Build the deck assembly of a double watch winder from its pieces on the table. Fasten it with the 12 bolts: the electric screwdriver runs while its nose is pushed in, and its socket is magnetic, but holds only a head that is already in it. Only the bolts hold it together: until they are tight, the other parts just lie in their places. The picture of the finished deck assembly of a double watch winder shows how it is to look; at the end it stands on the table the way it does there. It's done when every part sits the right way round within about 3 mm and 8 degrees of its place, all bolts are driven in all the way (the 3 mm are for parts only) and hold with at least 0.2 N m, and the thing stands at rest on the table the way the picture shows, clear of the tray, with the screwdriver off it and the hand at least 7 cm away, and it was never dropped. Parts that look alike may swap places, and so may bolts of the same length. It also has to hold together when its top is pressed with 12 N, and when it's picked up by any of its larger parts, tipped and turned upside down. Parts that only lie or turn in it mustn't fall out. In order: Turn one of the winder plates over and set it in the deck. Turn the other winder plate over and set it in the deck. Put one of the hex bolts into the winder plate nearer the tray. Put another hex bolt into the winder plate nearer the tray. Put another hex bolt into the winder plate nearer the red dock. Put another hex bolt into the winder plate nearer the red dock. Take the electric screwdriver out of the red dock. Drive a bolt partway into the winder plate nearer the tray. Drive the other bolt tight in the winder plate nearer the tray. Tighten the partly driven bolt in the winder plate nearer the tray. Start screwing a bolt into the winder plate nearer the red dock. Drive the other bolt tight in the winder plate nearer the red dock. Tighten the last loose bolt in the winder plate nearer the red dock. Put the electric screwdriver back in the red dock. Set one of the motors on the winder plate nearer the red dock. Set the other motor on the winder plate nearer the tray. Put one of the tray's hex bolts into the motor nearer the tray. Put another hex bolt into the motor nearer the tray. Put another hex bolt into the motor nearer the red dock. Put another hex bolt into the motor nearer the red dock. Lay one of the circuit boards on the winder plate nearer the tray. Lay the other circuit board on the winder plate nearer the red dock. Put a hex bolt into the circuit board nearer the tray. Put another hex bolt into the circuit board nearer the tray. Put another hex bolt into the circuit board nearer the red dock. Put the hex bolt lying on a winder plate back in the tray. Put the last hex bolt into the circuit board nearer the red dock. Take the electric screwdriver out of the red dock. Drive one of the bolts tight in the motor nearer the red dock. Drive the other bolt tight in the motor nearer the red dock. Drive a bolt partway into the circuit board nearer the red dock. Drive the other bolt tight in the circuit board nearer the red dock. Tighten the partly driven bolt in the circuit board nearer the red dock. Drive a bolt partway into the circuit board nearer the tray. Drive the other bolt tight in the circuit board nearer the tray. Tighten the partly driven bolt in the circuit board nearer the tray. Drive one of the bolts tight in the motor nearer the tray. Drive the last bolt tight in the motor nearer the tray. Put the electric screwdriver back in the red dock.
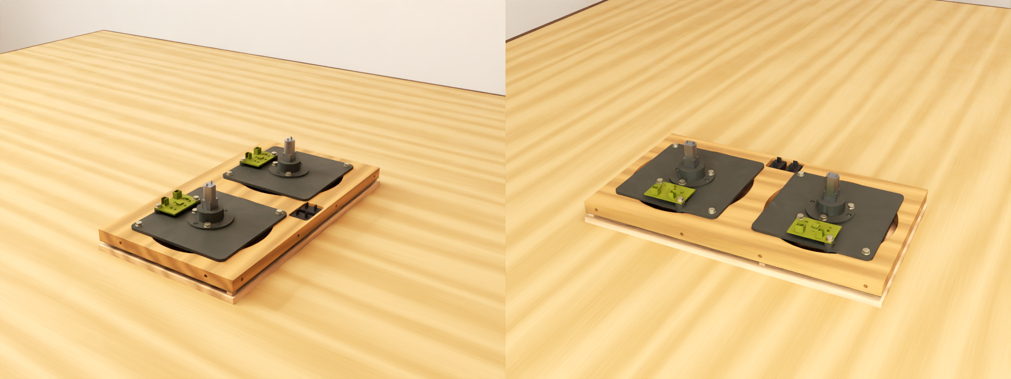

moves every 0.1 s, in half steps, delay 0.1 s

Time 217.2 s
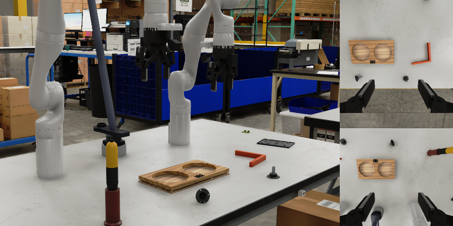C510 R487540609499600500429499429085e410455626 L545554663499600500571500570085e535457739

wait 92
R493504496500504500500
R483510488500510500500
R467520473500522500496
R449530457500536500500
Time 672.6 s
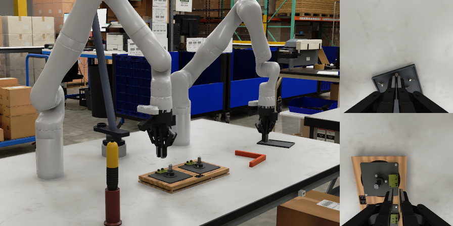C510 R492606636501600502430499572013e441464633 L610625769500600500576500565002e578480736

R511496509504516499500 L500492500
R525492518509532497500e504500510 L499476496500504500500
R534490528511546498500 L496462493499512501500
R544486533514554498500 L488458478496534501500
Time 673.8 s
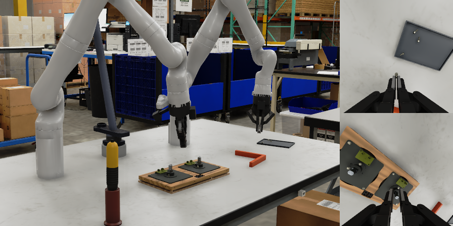C510 R513599650513597523516476596013e446466637 L598609750492599488594503466002e561466746

R529490522515540505500 L476486460485564495500
R529490522515540505500 L477486461486564494500
R529490522515538505500 L476486460485564492500
R530490521515536505500 L475486461485562492500
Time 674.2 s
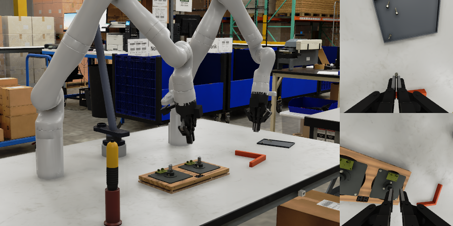C510 R519597655517594529545467583013e448467638 L592606742489598482567493426002e557463751

R529490522517536506503 L475486461482560492500e487492534
R528492521515536508500 L475486461483560491500e491492549
R529492519515536508500 L475488461483560491500e493494551
R530492521515536508500 L476488462482560489500e493496542
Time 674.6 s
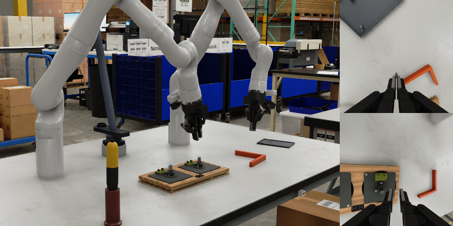C510 R525595660520592535567461563016e451469639 L586604733486596476526480406002e555461759

R530492518517534509496 L477488464481558488500e497498541
R530490521517534509500 L479488462481558488500
R529492519517534509500 L477488461482558487500
R529488522519532509500 L476488462482556487500
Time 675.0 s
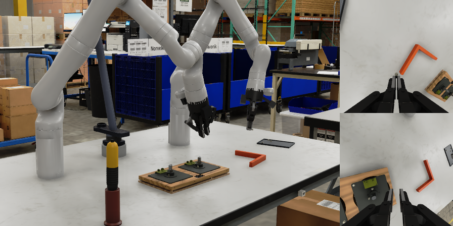C510 R532593664524589540583460539012e453471640 L581601725483594470481467407002e554461766

R528492518518532511500 L476488462481554485500
R530490518518534511500 L476490462481554485500
R529490522518532511500 L477490461479556484500
R529490519519532512500 L477490461478556482500e510508529
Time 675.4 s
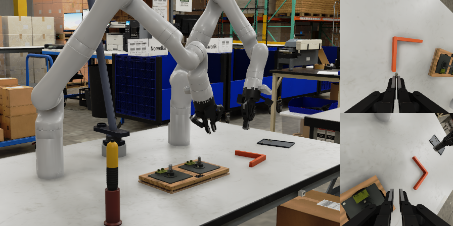C510 R538591669527585545593464512012e456473640 L576598717481592465442460429002e553461769

R528490518518532513500 L477490461478556482500
R529492519519532515500 L477492461478556482500
R530490521521532513500 L477492461477556481500
R529490522521532513500 L477492461475556479500
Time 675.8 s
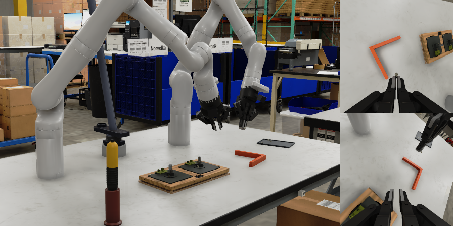C510 R544589673530581550595475484012e459475641 L571597709477588459413462467002e556463774

R530490524522532515500 L475492461474558478500
R530490524522532518500 L475492458474558475500
R530492521521532516500 L473490457473558474500
R529500525518526513500 L472492455471560472500
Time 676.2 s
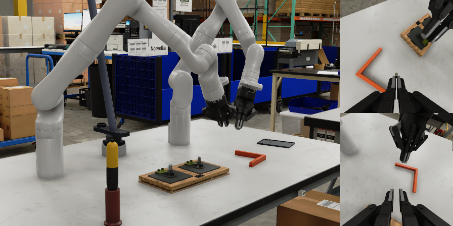C510 R550587678533577555591491458012e463478642 L565595700474585454403478514002e561466780

R527514526515520510500 L472496455471562472500
R522518526508512506500 L479498465477546478500
R515520522504504502500 L487496480485528487500
R508516514 L492498491492514494500
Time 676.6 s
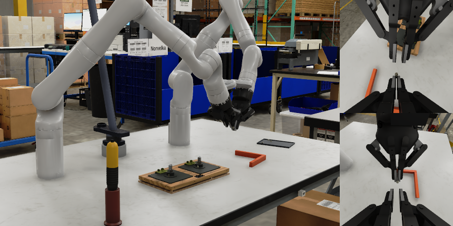C510 R555590684534574558586499450012e467482643 L561594693471581449413499549002e568472784

R506510503
R504500504
R501500501
hold
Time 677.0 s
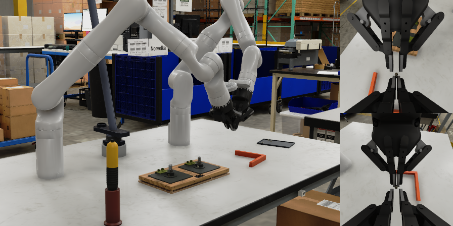C510 R556592684534574558586499450012e468483643 L561594692470581449414500551002e569472785

hold
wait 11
R501502501
R501504504
R503506506
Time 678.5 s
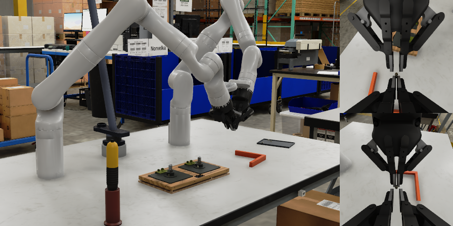C510 R556592684534574558586499450012e468483643 L561594692470581449414500550002e569472785

R503506506
R503506503
hold
R501502501
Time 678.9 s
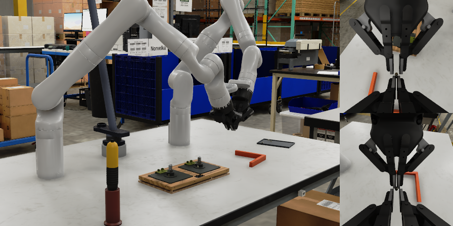C510 R556593685534574558586499450012e469484644 L561594692470581449414500550002e569472785

hold
hold
hold
R500500500500502500488
hold
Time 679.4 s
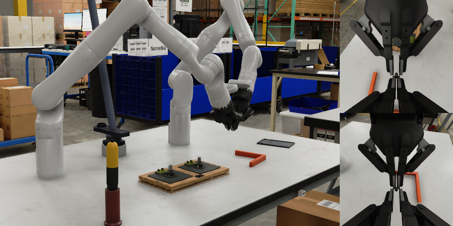C510 R557593686534574558586499450012e469484644 L561594692470581449414500550002e569472785

hold
hold
R500500500
hold
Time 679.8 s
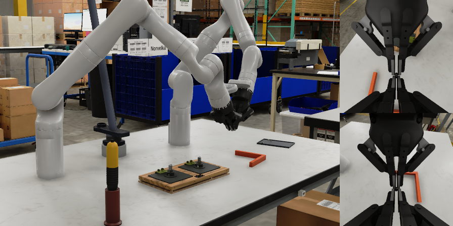C510 R557593686535574557586499449006e469484644 L561594692470581449414500550002e569472785

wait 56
L500500500500500500514
L500500500500500500503
R499498499 L501498501
R497496497 L504496504
R496492493 L507494510
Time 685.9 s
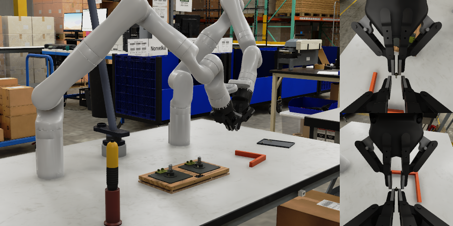C510 R556593686535574557586499449006e469483644 L561594693470581449414500551010e568472785

R493484487500498500500e491490503 L511490520
R487478480494492497500 L519488532501500499500
R475482476485478490500 L529490546504500499500
R464494473474464483500 L536496556509500497500
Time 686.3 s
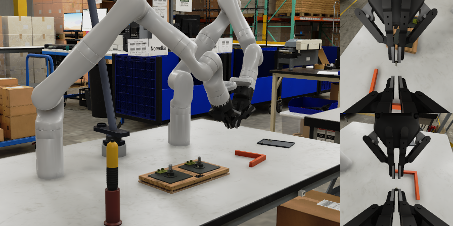C510 R554589682534575557588496453006e465480644 L564592698471581450414500550008e564471789

R460506472465452478500 L546508567513498493500
R460512475461442473500 L551518573514498492500
R458518479460436475500 L558524577517498492500
R457518477460434477500 L557526578517498492500
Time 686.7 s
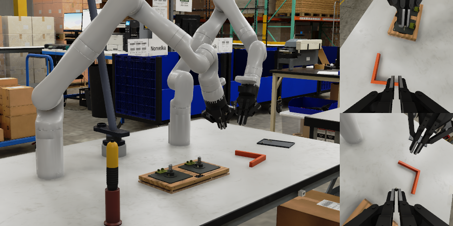C510 R546591676528583548596472493006e461476644 L574594713475587456413500549008e560469791

R456518476461432479500 L558526577519498491500
R456516476461428479500 L557526578519498491500
R456516476462426483500 L558526577519498491500
R457516474464424487500 L557528576519498491500
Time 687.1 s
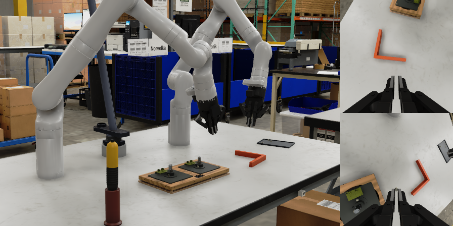C510 R536595671520591536578463550006e457473646 L586599729482593467412500548008e560469791

R456516473465424489500 L555528574519498491500
R454518474468422492500 L555526577519498491500
R456518476470422495500 L557524578519498491500
R456518476472422499500 L558524577519498491500
